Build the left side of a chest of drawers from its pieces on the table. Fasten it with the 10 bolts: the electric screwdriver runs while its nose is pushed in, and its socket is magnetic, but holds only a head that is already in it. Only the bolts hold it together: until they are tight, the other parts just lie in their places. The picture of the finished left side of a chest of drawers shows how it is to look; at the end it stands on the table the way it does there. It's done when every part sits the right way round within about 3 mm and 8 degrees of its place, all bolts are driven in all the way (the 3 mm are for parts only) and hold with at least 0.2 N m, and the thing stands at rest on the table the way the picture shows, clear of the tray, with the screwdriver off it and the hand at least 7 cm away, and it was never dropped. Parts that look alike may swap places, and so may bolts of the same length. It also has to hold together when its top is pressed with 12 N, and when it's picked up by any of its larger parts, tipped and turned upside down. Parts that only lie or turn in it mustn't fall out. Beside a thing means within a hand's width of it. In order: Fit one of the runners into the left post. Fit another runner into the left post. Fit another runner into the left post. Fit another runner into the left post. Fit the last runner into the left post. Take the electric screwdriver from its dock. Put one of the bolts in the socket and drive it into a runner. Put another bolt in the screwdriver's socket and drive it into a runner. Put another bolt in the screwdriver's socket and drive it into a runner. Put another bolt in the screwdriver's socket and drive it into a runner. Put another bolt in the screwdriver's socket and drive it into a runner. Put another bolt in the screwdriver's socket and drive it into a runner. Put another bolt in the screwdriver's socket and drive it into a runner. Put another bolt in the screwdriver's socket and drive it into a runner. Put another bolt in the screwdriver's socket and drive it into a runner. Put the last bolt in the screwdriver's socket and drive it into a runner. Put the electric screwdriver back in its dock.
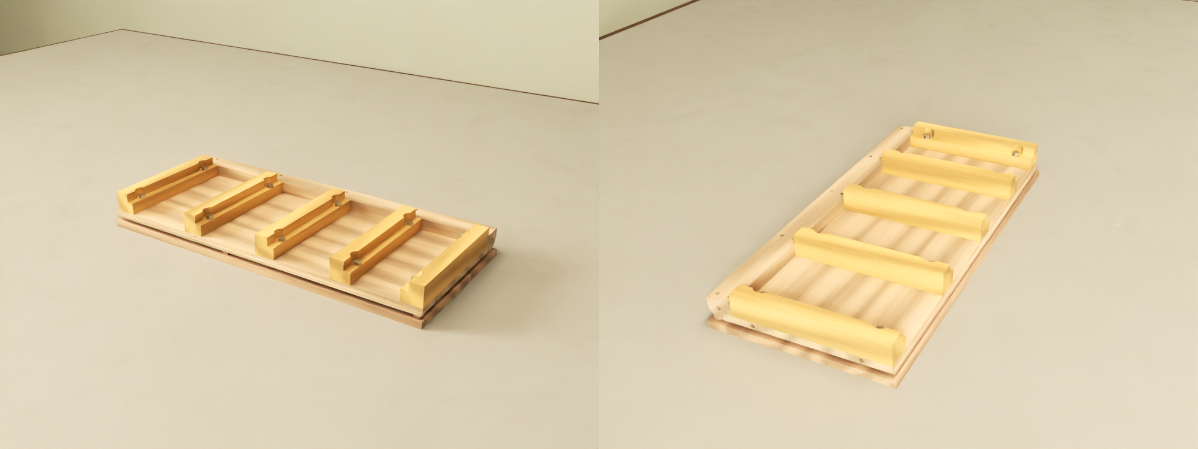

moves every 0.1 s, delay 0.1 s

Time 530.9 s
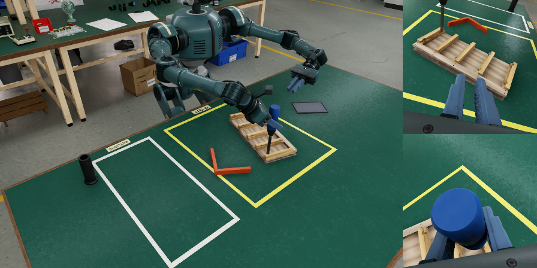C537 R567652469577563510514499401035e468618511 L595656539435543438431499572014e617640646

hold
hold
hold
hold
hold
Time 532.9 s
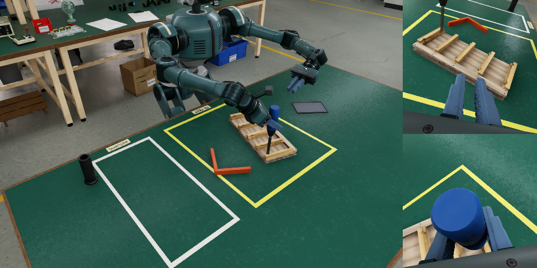C537 R567653469577563510514499401035e468619511 L595656539435543438431499572014e617640646

hold
hold
hold
hold
hold
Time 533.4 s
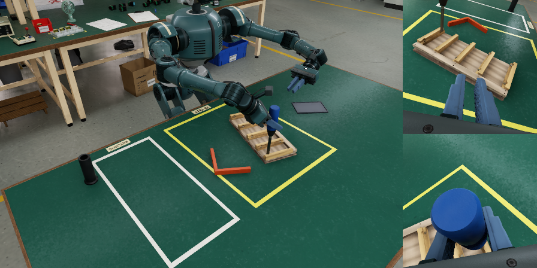C537 R567653469577563510514499401035e468619511 L595656539435543438431499572014e617640646

hold
hold
R500507500
hold
R501507500
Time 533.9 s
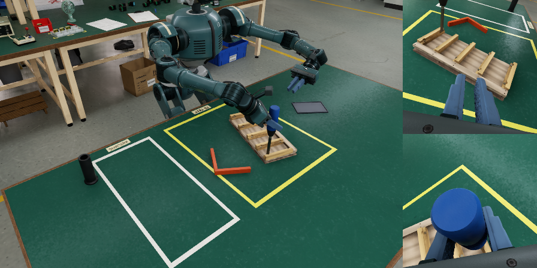C537 R567653469577563510514499401035e468619511 L595656539435543438431499572014e617640646

R501508500
hold
hold
hold
R500507500
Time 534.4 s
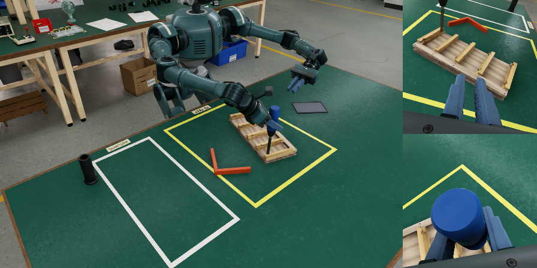C537 R567653469577563510514499401035e469619511 L595656539435543438431499572014e617640646

R500508500
hold
hold
hold
hold
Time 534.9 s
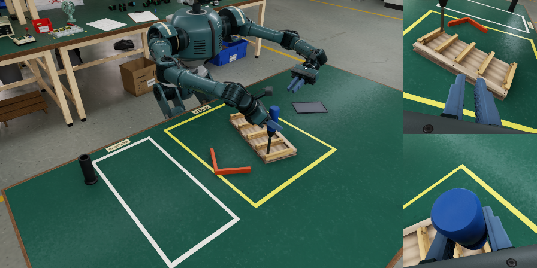C537 R567653469577563510514499401035e468619511 L595656539435543438431499572014e617640646

hold
hold
hold
hold
hold
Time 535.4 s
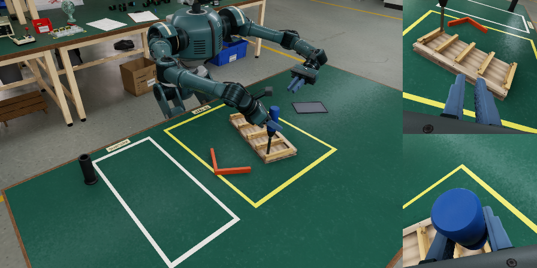C537 R567654469577563510514499401035e468619511 L595656539435543438431499572014e617640646

hold
R501508500
hold
hold
hold
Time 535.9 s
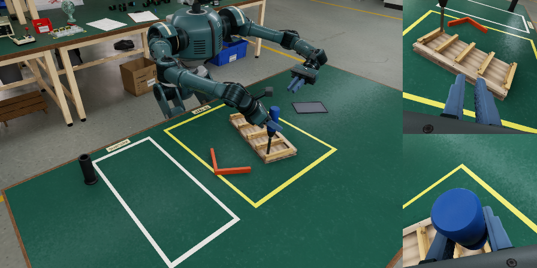C537 R567654469577563510514499401035e469619511 L595656539435543438431499572014e617640646

hold
R500507500
hold
hold
hold
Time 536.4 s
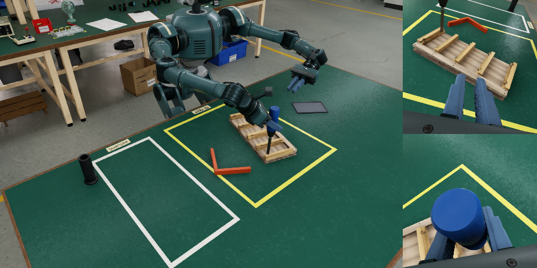C537 R567654469577563510514499401035e468619511 L595656539435543438431499572014e617640646

hold
hold
hold
hold
hold
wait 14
